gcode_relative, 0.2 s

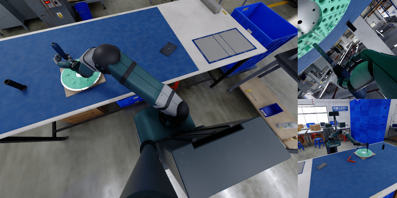R 663 529 165, 99 12 2, -12 99 0, 24, tips 19 28 124, 21 67 125, 4 66 124. Base. Camera -7 155 677, 34 -12 -93, -33 -95 0

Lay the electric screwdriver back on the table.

G91 G1 X0.0 Y0.0 Z0.0 A0.0 B0.0 C0.0 S8.8
